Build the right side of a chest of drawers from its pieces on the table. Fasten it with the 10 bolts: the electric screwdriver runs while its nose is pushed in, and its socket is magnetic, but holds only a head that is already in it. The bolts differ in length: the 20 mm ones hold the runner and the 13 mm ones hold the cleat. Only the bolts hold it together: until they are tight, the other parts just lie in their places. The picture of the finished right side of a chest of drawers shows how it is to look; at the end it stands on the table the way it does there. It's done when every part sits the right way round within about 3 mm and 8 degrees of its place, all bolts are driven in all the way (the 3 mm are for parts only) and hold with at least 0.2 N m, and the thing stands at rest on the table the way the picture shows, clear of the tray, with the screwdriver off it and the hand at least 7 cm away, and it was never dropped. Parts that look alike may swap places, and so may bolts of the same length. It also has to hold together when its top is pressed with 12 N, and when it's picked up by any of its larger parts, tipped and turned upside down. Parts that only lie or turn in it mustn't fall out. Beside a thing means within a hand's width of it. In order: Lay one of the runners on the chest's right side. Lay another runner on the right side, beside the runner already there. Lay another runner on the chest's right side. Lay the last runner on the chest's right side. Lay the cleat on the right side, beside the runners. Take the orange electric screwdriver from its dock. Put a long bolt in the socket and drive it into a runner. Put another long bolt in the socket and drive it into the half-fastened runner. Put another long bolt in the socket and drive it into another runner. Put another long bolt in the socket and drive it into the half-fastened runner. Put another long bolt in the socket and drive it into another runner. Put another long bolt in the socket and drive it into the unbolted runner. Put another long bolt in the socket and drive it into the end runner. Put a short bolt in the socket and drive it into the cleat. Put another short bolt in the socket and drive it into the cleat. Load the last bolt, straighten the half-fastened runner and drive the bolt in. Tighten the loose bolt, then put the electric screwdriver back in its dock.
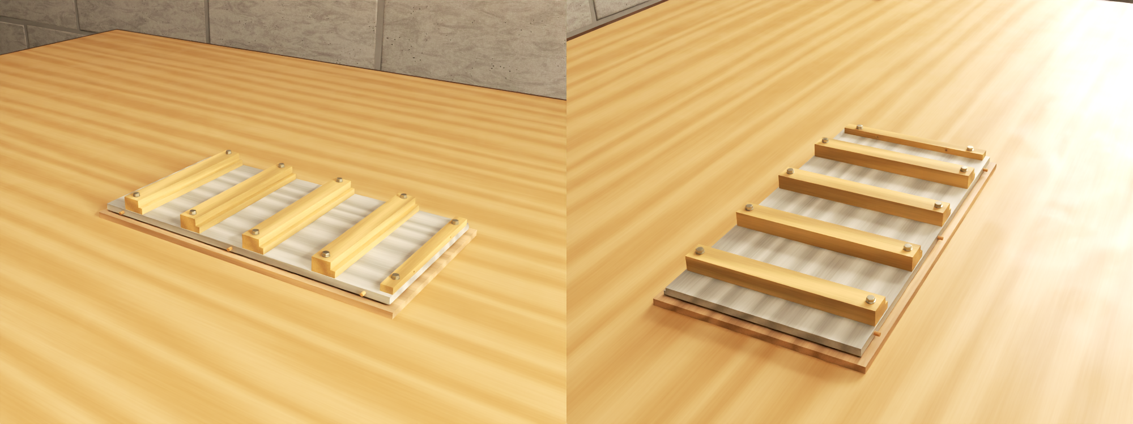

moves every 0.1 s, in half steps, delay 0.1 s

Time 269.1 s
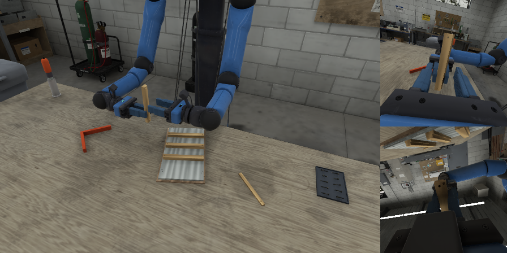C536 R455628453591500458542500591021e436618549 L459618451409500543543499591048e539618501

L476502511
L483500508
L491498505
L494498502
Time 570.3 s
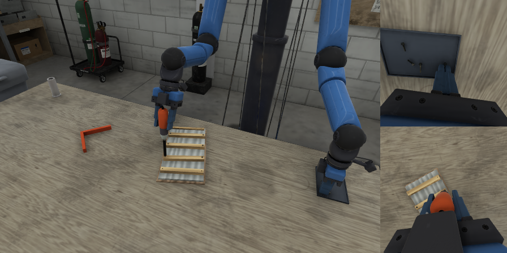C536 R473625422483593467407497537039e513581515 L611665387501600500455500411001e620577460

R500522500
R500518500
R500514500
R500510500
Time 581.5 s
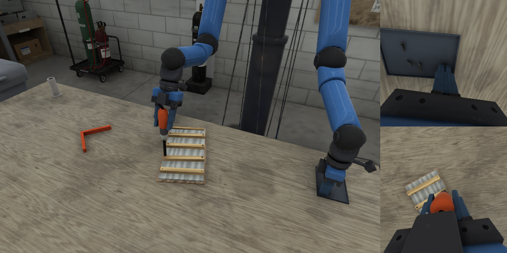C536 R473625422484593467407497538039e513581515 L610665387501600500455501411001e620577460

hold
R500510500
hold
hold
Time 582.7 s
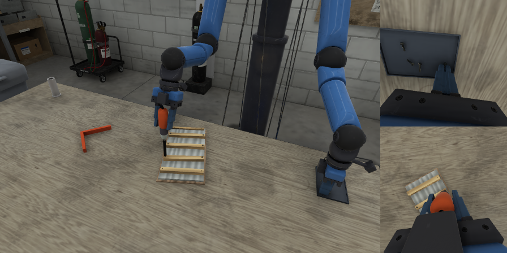C536 R473624422484593467407497538039e513581515 L610665387501600500455501411001e620577460

hold
hold
hold
hold
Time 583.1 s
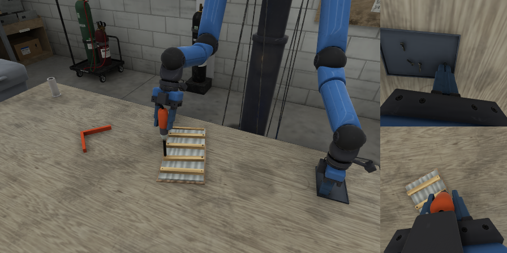C536 R473624422484593467407497538039e513581515 L610665387501600500455501411001e620577460

hold
hold
hold
hold
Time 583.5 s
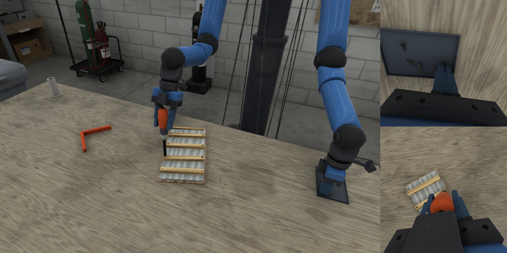C536 R473624422484593467407497538039e513581515 L610665387501600500455501411001e620577460

hold
hold
hold
hold
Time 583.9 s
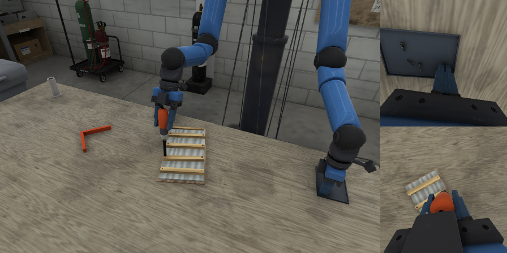C536 R473624422484593467407497538039e513581515 L610665387501600500455501411001e620577460

hold
hold
hold
hold
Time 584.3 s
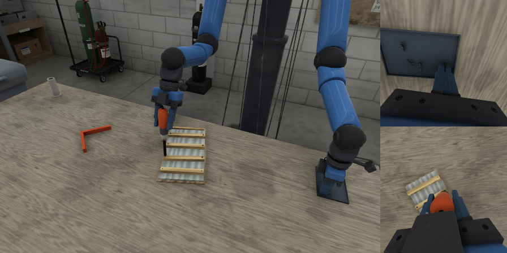C536 R473624422484593467407497538039e513581515 L610665387501600500455501411001e620577460

hold
hold
hold
hold
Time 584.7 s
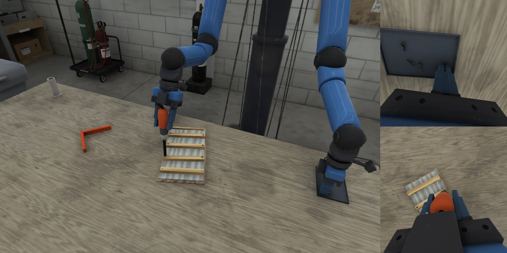C536 R473624422484593467407497538039e513581515 L610665387501600500455501411001e620577460

hold
hold
hold
hold
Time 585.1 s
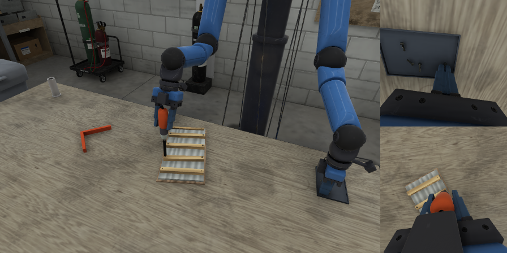C536 R473624422484593467407497538039e513581515 L610665387501600500455501411001e620577460

hold
hold
hold
hold
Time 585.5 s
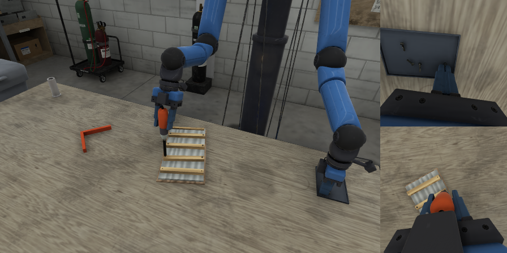C536 R473624422484593467407497538039e513581515 L610665387501600500455501411001e620577460

hold
hold
hold
hold
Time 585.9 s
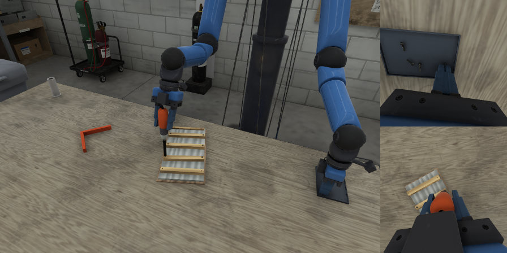C536 R473624422484593467407497538039e513581515 L610665387501600500455501411001e620577460

hold
hold
hold
hold
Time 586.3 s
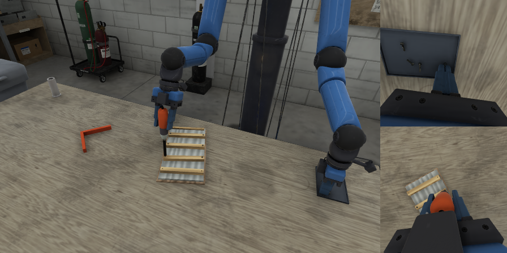C536 R473624422484593467407497538039e513581515 L610665387501600500455501411001e620577460

hold
hold
hold
hold
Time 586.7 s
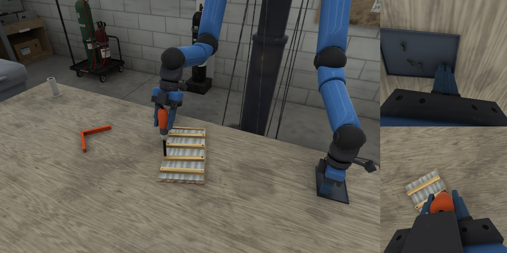C536 R473624422484593467407497538039e513581515 L610665387501600500455501411001e620577460

hold
hold
hold
hold
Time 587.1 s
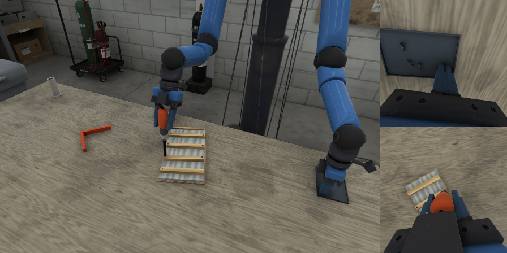C536 R473624422484593467407497538039e513581515 L610665387501600500455501411001e620577460

hold
hold
hold
hold
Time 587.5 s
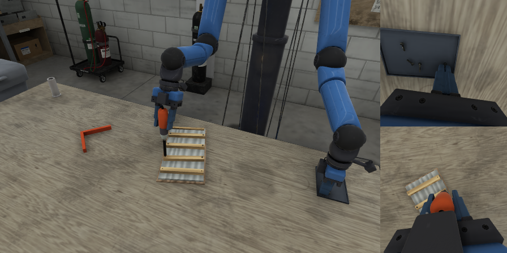C536 R473624422484593467407497538039e513581515 L610665387501600500455501411001e620577460

hold
hold
hold
hold
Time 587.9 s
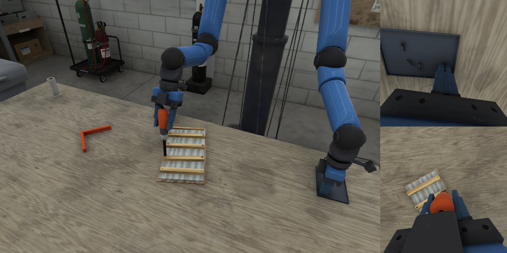C536 R473624422484593467407497538039e513581515 L610665387501600500455501411001e620577460

hold
hold
hold
hold
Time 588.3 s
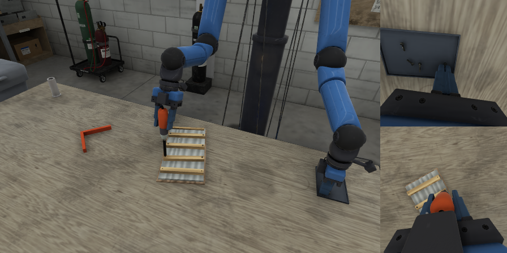C536 R473624422484593467407497538039e513581515 L610665387501600500455501411001e620577460

hold
hold
hold
hold
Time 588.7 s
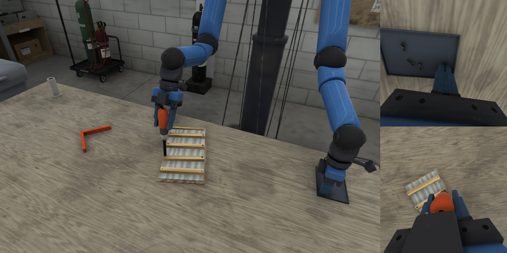C536 R473624422484593467407497538039e513581515 L610665387501600500455501411001e620577460

hold
hold
hold
hold
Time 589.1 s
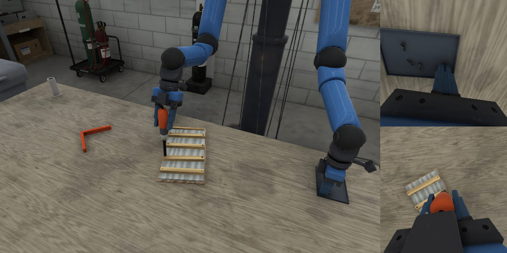C536 R473624422484593467407497538039e513581515 L610665387501600500455501411001e620577460

hold
hold
hold
hold
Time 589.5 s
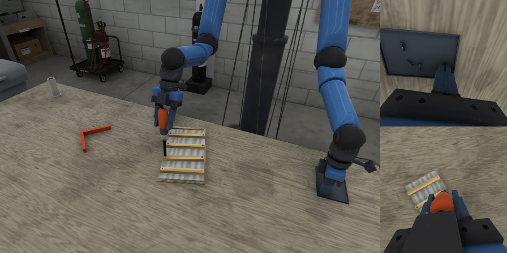C536 R473624422484593467407497538039e513581515 L610665387501600500455500411001e620577460

hold
hold
hold
hold
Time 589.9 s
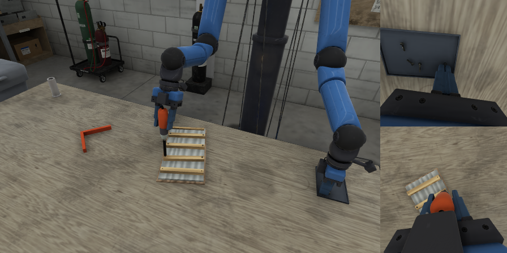C536 R473624422484593467407497538039e513581515 L610665387501600500455500411001e620577460

hold
hold
hold
hold
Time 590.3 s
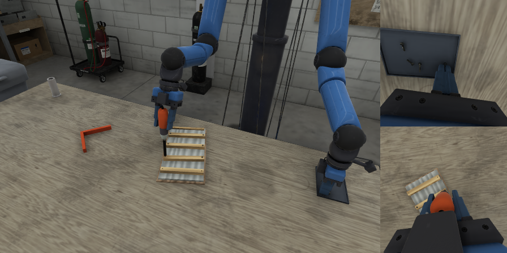C536 R473624422484593467407497538039e513581515 L610665387501600500455500411001e620577460

hold
hold
hold
hold
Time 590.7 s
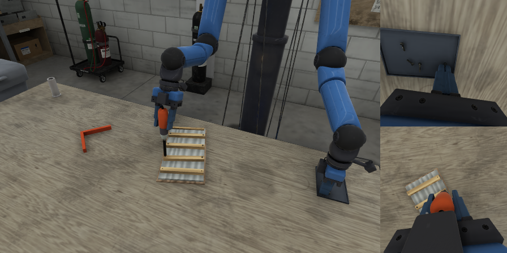C536 R473624422484593467407497538039e513581515 L610665387501600500455500411001e620577460

hold
hold
hold
hold
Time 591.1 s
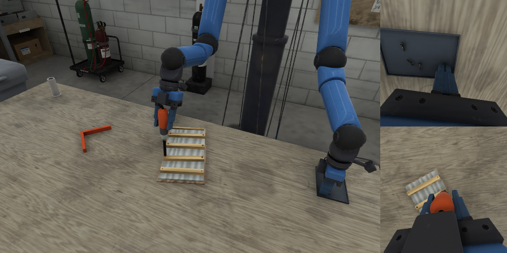C536 R473624422484593467407497538039e513581515 L610665387501600500455500411001e620577460

hold
hold
hold
hold
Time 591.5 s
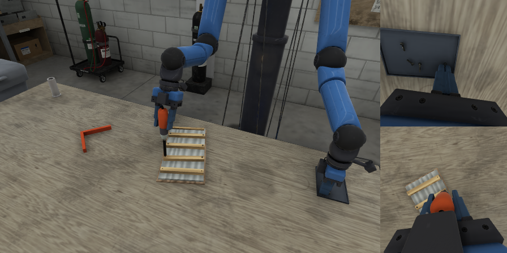C536 R473624422484593467407497538039e513581515 L610665387501600500455500411001e620577460

hold
hold
hold
hold
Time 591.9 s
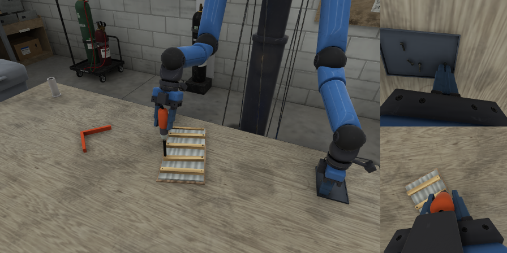C536 R473624422484593467407497538039e513581515 L610665387501600500455500411001e620577460

hold
hold
hold
hold
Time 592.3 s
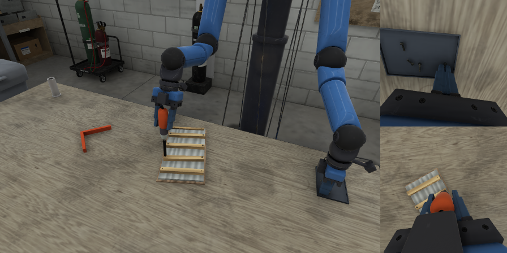C536 R473624422484593467407497538039e513581515 L610665387501600500455500411001e620577460

hold
hold
hold
hold
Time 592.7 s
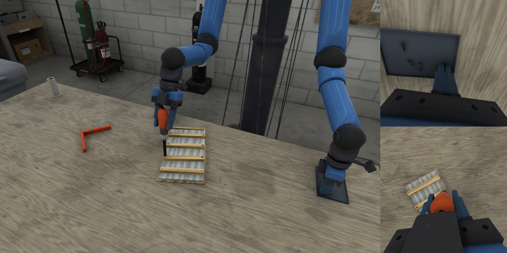C536 R473624422484593467407497538039e513581515 L610665387501600500455500411001e620577460

hold
hold
hold
hold
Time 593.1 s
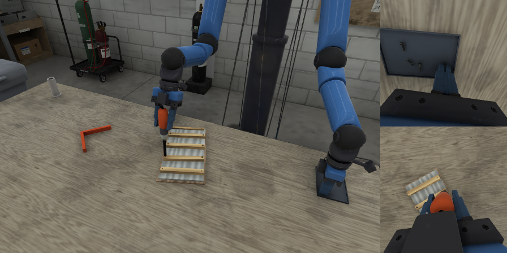C536 R473624422484593467407497538039e513581515 L610665387501600500455500411001e620577460

hold
hold
hold
hold
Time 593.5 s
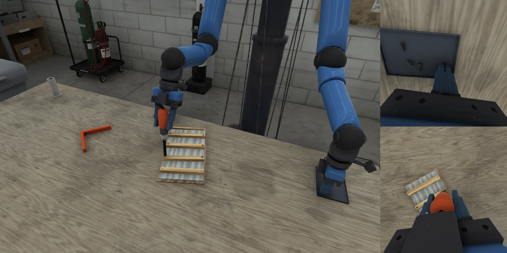C536 R473624422484593467407497538039e513581515 L610665387501600500455500411001e620577460

hold
hold
hold
hold
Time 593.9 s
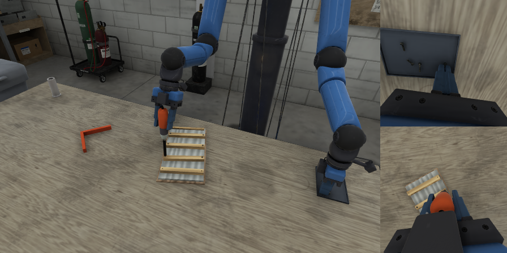C536 R473624422484593467407497538039e513581515 L610665387501600500455500411001e620577460

hold
R500508500
R500506500
R500504500
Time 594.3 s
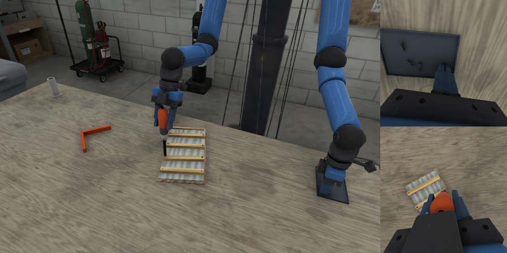C536 R473624422484593467407497538039e513581515 L610665387501600500455500411001e620577460

R500500500
R500498500
R500496500
R501488502
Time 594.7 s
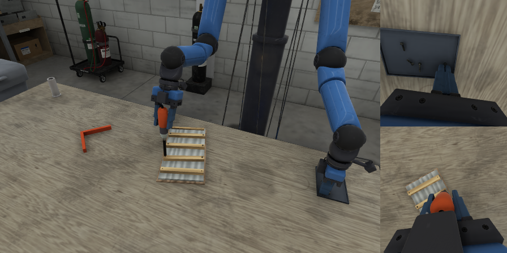C536 R472624422484593467407497538039e513581515 L610665387501600500455501411001e620577460

R501482502
R501480502
R501480502
R500480500
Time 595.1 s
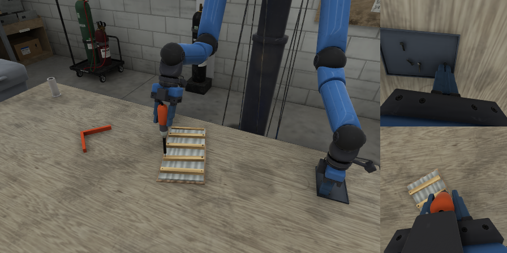C536 R472620423484593467407497538039e513581515 L610665386501600500455501411001e620577460

R500480500
R500480500
R500484500
R500488497
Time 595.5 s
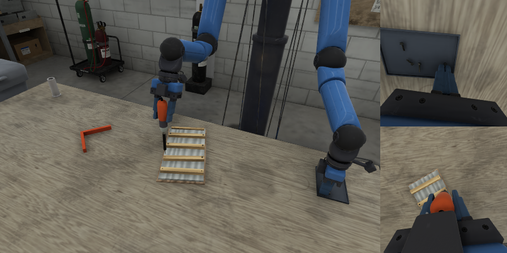C536 R472616423484593468407497538039e513580514 L610665386501600500455501411001e620577460

R500492497
R502494499
hold
hold
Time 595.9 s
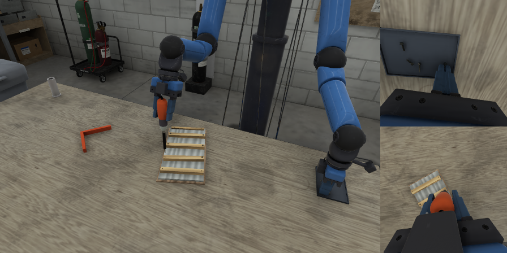C536 R472615423484593467407497538039e512580513 L610665386501600500455501411001e620577460

hold
hold
hold
hold
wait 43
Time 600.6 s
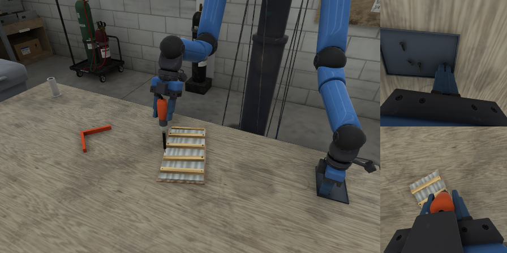C536 R472615423484593467407497538039e513580513 L610665386501600500455501411001e620577460

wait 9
R509498495500498500500 L500498500
R523498490500496500500 L498494501
R541494478500492500500 L500486500
R558492470500488500500 L501478502
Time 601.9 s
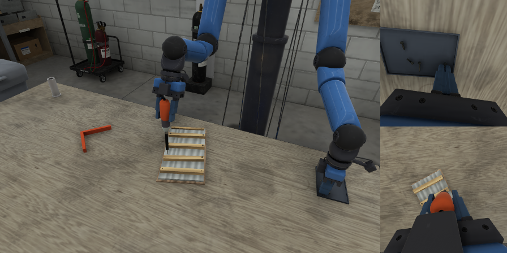C536 R476615421485593467407497536039e513580513 L610664386501600500455501411001e620578460

R573492463500486500500 L500474503
R583494460500484500500 L500476503
R585494459499482498500 L501482502
R579496461499484498500 L503490500
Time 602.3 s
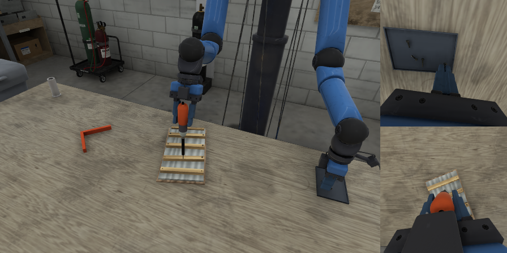C536 R492614412489593466403497525039e517578508 L610659387501600500455501411001e621579463

R564502468498488501500
R548506477498490501500 L500498500
R531508488499494498500
R515508493
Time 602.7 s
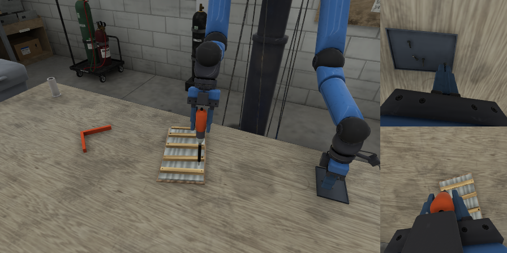C536 R505616405492593465401497516039e522577504 L610659386501600500455501411001e621579463

R504504499500498500500
R501502502
hold
hold
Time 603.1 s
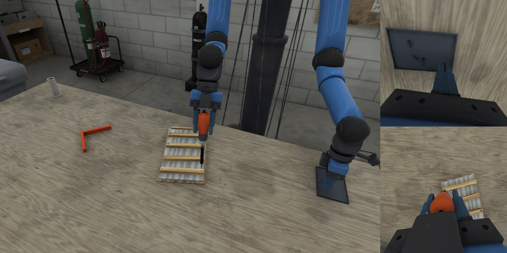C536 R506617405492593464401497515039e522576504 L610659387501600500455501411001e621579463

hold
hold
hold
hold
hold
R500498500
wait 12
R500500500
R500502500
R502504499
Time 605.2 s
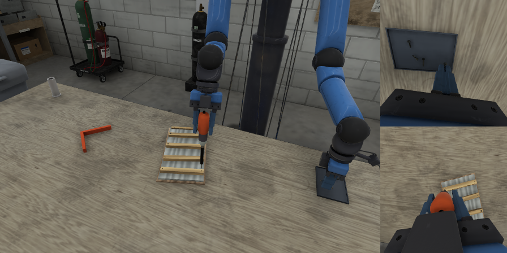C536 R506617405492593465401497515039e522576504 L610659387501600500455501411001e621579463

R502506499
R502506499
R500504500
R500502500
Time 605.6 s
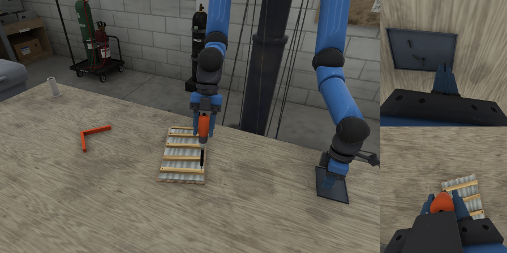C536 R507619404492593465401497515039e522576504 L610659387501600500455501411001e621579463

R500502500
R502502499
hold
R501498502
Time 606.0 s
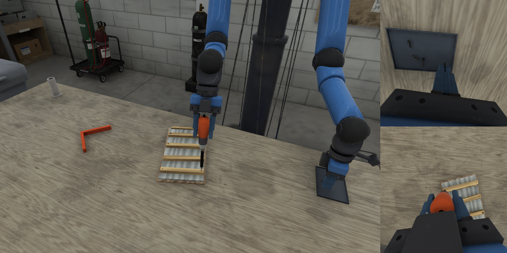C536 R507620404492593464401497515039e522576504 L610659387501600500455501411001e621579463

hold
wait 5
R500502500
R500506500
R501506502
